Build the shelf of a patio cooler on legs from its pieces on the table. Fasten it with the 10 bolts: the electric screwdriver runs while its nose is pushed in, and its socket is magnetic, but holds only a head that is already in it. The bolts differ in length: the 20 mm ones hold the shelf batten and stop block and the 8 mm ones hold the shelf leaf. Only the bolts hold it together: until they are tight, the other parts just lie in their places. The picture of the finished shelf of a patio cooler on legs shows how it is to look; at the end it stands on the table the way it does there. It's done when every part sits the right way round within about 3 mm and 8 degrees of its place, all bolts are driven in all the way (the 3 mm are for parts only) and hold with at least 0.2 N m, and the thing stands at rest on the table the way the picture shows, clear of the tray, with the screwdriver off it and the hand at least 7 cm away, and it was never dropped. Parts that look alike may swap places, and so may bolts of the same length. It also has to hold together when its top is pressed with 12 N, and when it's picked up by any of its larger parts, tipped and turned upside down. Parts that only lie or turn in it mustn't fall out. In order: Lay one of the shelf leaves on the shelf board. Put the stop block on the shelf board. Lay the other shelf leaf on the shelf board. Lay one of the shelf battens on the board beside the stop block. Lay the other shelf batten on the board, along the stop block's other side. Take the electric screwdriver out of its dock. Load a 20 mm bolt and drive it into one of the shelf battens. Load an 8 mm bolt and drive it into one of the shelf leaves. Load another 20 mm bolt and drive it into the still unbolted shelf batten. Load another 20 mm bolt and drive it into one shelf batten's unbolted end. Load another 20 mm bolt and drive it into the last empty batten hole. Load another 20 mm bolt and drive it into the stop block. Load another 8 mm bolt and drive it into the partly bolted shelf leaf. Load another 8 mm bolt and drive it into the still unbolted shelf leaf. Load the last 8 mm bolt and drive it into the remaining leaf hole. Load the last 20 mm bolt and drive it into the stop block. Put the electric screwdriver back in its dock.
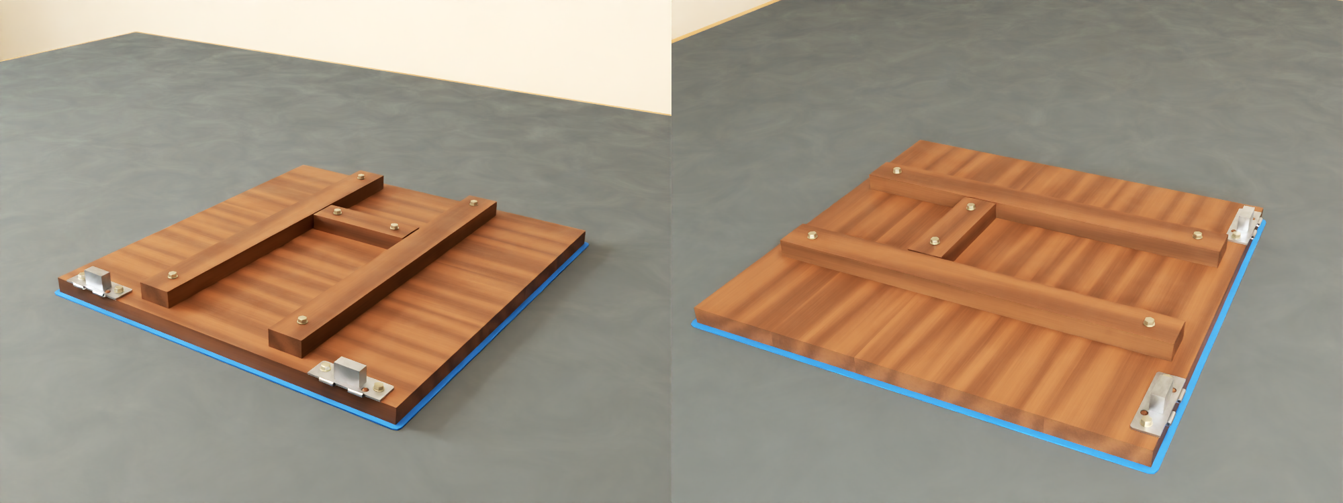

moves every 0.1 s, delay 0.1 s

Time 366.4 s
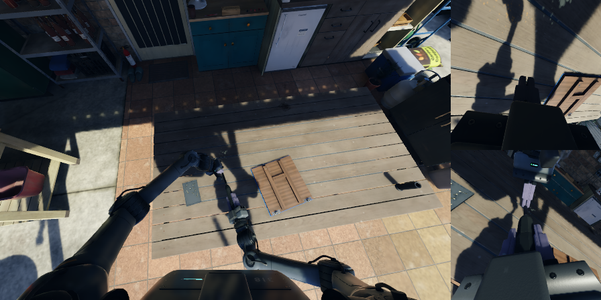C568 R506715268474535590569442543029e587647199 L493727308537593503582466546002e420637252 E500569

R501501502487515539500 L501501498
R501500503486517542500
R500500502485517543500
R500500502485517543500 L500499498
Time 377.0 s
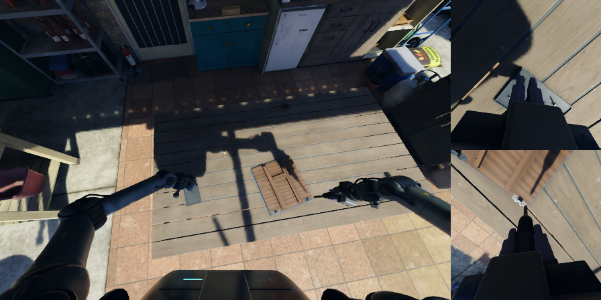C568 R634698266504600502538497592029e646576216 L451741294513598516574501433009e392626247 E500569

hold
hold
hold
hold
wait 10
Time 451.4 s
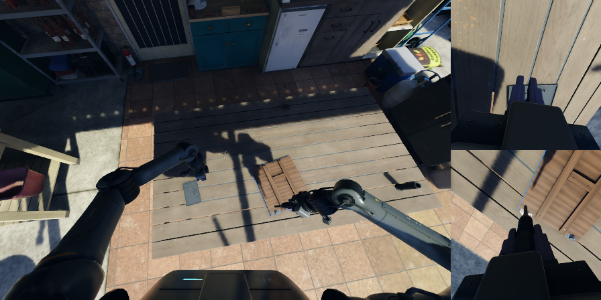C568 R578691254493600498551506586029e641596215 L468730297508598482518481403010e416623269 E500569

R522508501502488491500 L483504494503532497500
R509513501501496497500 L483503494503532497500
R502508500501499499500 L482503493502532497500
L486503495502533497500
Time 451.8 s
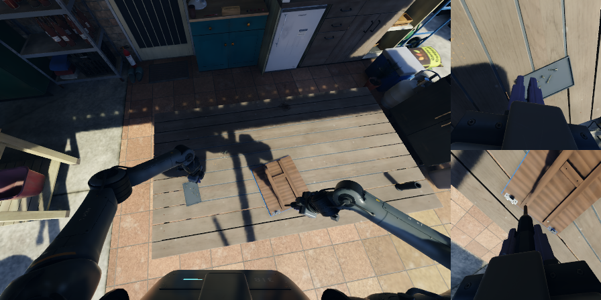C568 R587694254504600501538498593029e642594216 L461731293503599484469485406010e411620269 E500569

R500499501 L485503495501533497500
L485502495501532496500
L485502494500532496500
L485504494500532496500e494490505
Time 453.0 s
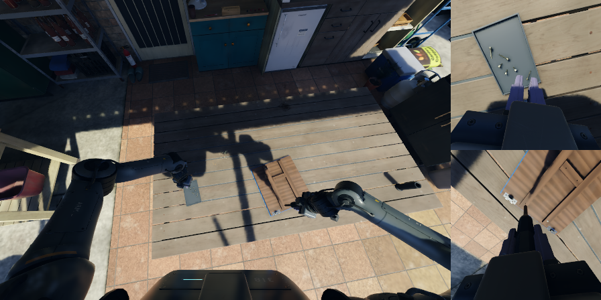C568 R587694254504600502537497593029e641595215 L438736284494598481403499526013e405610274 E500569

L494514498499513499500
L498514499499505499504
L500508500
R500499500
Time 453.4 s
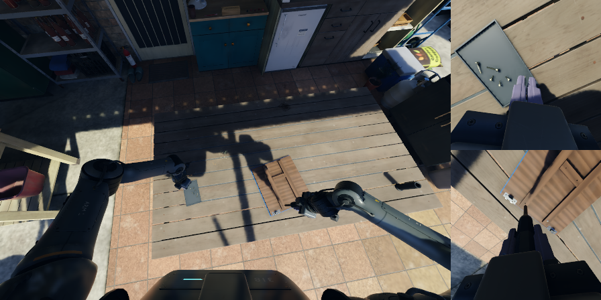C568 R587694254504600502537497593029e641595215 L435741283492598480410501543007e408612274 E500569

hold
hold
hold
hold
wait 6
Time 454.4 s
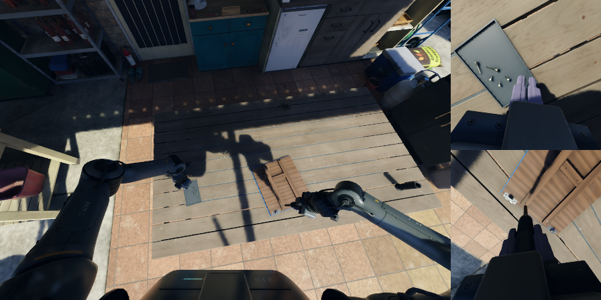C568 R587694254504600502537497593029e641595215 L435741283492598480409501542007e408612274 E500569

hold
hold
hold
hold
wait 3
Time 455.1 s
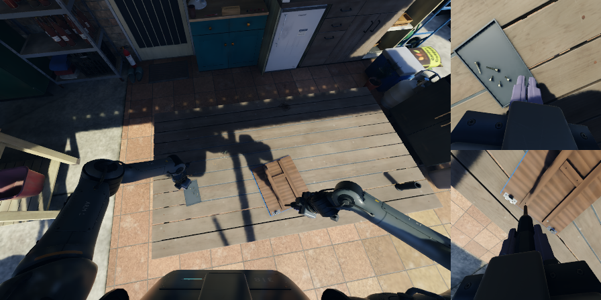C568 R587694254504600502537497593029e641595215 L435741283492598480409501542007e408612274 E500569

hold
hold
hold
hold
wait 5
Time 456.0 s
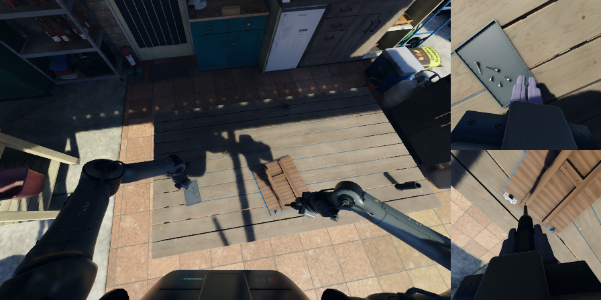C568 R587694254504600502537497593029e641595215 L435741283492598480409501542007e408612274 E500569

hold
hold
hold
hold
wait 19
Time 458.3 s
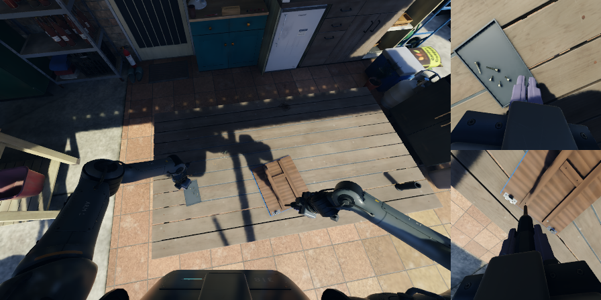C568 R587694254504600502537497593029e641595215 L435741283492598480409501542007e408612274 E500569

hold
hold
hold
hold
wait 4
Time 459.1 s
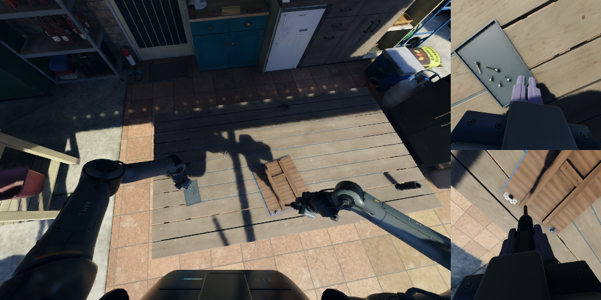C568 R587694254504600502537497593029e641595215 L435741283492598480409501542007e408612274 E500569

hold
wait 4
R500502500 L500504500
R500508500 L500511500
R501512500 L501514499
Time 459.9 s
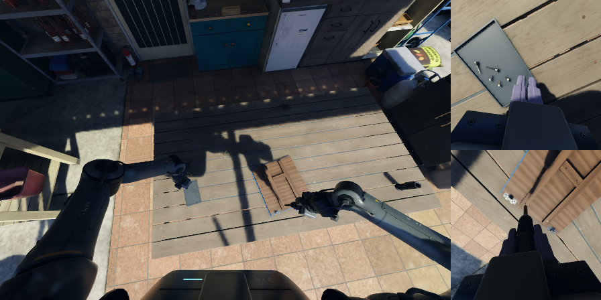C568 R587695254504600502537497593029e641596215 L435742283492598480409501542007e410614273 E500569

R501511500 L500513499
R501507500 L500508500
R500503500 L500503501
hold
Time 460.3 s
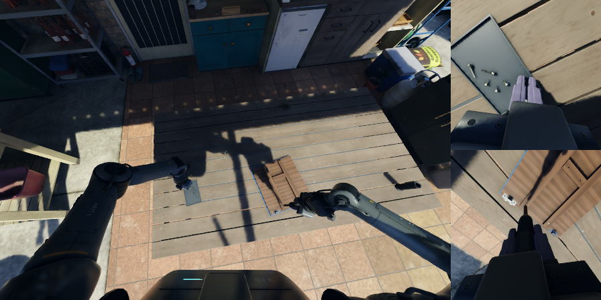C568 R587700254505600501537497593029e640598215 L435747283492598480409501542007e412617273 E500569

hold
hold
hold
hold
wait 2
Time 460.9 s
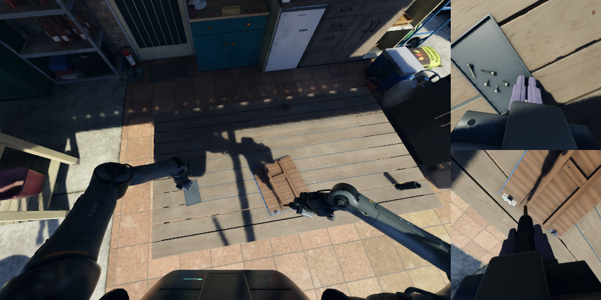C568 R587700254504600502537497593029e640598215 L435747283492598480409501542007e412617273 E500569

hold
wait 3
L500501499
L500503500e499504497
L500504500500500500493
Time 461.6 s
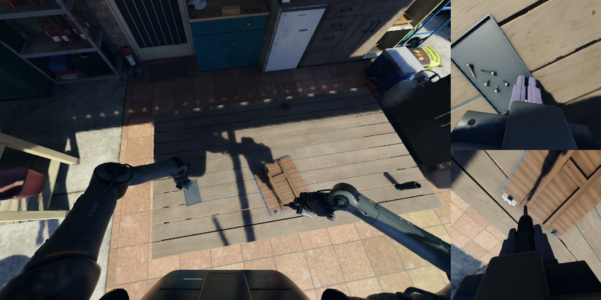C568 R587700254504600502537497593029e640598215 L435747283492598480409501542007e412618272 E500569

R500501500
R500503500
R500503499
hold
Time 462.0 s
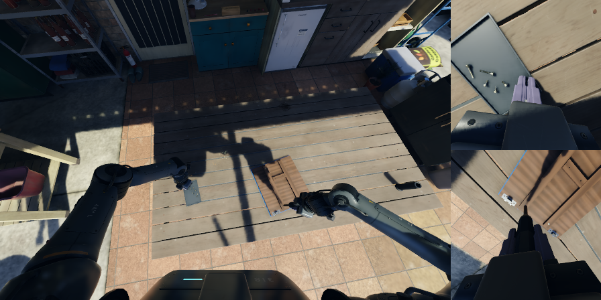C568 R587700254505600502537497593029e640598215 L435748283492598480409501542002e412618272 E500569

hold
hold
hold
hold
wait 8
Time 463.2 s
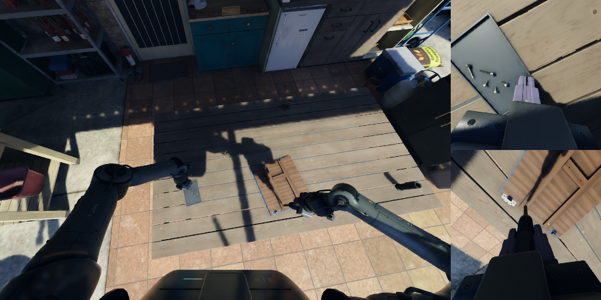C568 R587700254504600502537497593029e640598215 L435748283492598480409501542002e412618272 E500569

hold
R500501499
R500499499
R499497499
hold
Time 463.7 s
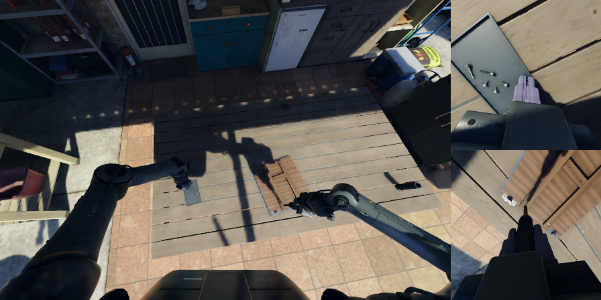C568 R587700254505600502537497593029e640598215 L435748283492598480409501542002e412618272 E500569

R500498500
hold
hold
hold
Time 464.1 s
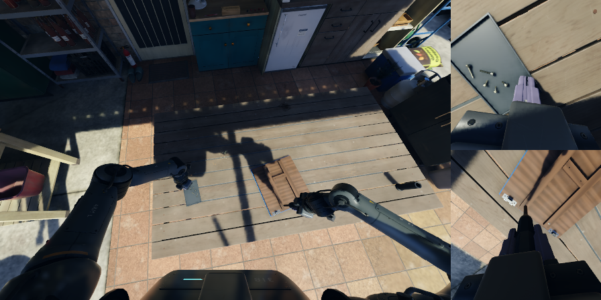C568 R587699254504600502537497593029e640598215 L435748283492598480409501542002e412617272 E500569

hold
hold
hold
hold
hold
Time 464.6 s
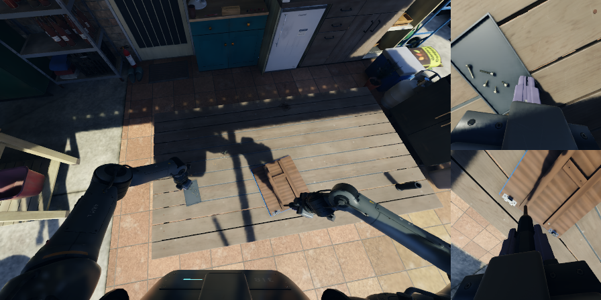C568 R587699254504600502537497593029e640598215 L435748283492598480409501542002e412618272 E500569

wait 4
R501501500
R501503500
R500503500
hold
hold
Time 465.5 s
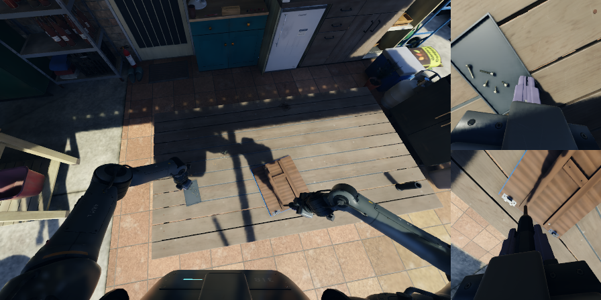C568 R587701254504600502538497593029e640599215 L435748283492598480409501542002e412618272 E500569

hold
hold
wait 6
R500503500
R501509499
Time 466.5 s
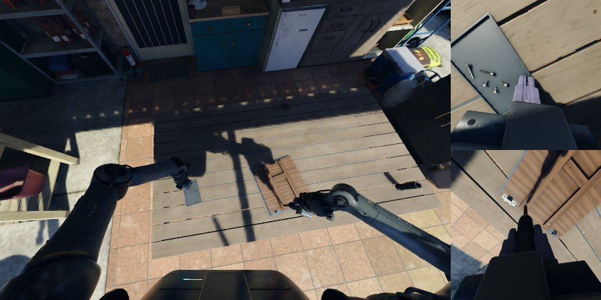C568 R587701254505600501537497593029e640599215 L435748283492598480409501542002e412618272 E500569

R501511499
R500510500
R500508500
R500505499500500500500
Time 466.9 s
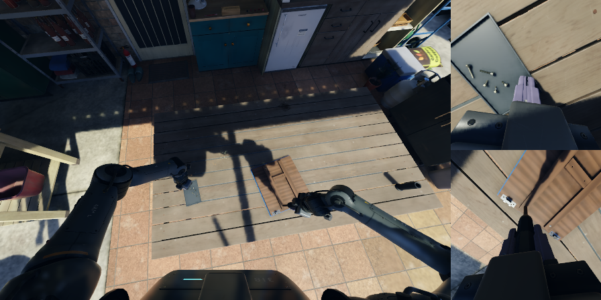C568 R587704254504600501537497593029e639601214 L435748283492598480409501542002e412618272 E500569

R500504499
R500503499
hold
R500503499
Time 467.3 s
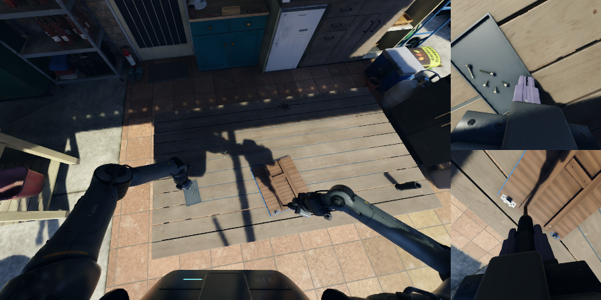C568 R587705254504600501537497593029e639601214 L435748283492598480409501542002e412618272 E500569

R500504499
hold
hold
hold
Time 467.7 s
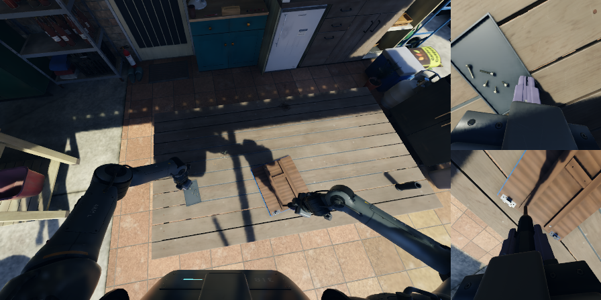C568 R587705254504600501537497593029e639601214 L435748283492598480409501542002e412618272 E500569

hold
R500504499
hold
hold
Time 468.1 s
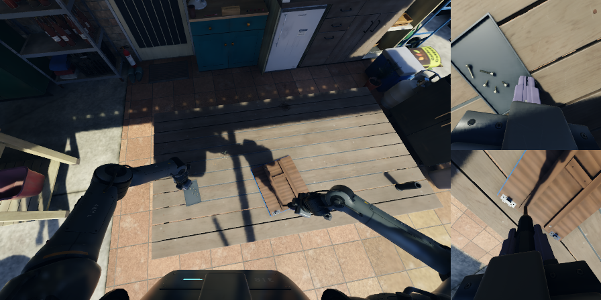C568 R587705254504600501537497593029e639601214 L435748283492598480409501542002e412618272 E500569

hold
hold
hold
hold
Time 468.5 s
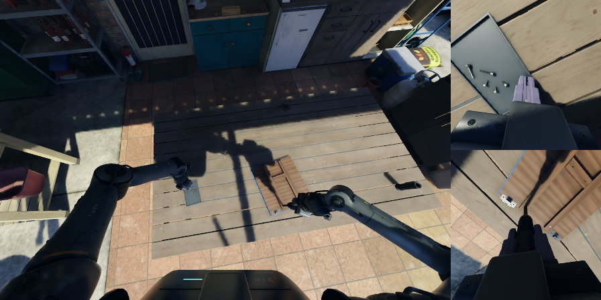C568 R587705254504600501537497593029e639601214 L435748283492598480409501542002e412618272 E500569

hold
R500504499
hold
hold
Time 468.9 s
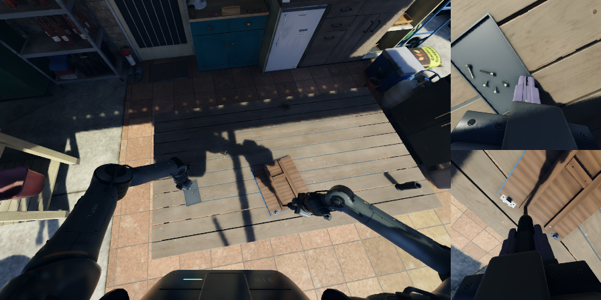C568 R587705254504600501537497593029e639601214 L435748283492598480409501542002e412618272 E500569

hold
hold
hold
R500504499
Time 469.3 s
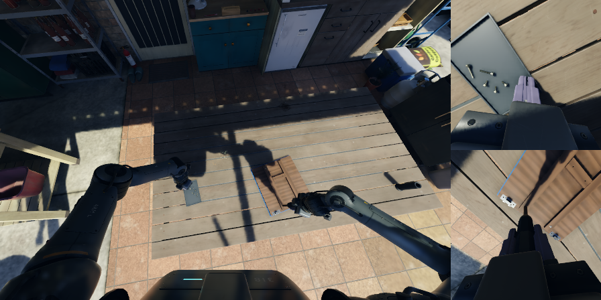C568 R587705254504600501537497593029e639601214 L435748283492598480409501542002e412618272 E500569

hold
hold
hold
hold
